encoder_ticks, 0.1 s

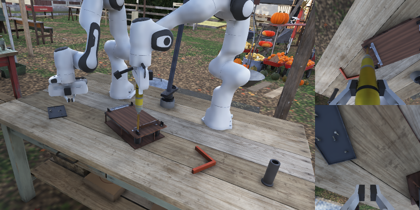R joints -12 5 7 152 12 24 -57, 481 -391 112, 0 9 -100, -67 74 7, 9. L joints 34 0 -1 123 0 57 -15, 510 70 301, -1 2 -100, -75 -66 -1, 34. Camera 1263 511 648, -82 -38 -43, -45 89 8
1911,2108,2133,3773,2182,2323,1399,9,2439,2050,2031,3448,2046,2701,1872,34

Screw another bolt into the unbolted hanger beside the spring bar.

1884,2135,2129,3765,2117,2300,1195,10,2439,2048,2031,3448,2045,2702,1874,0
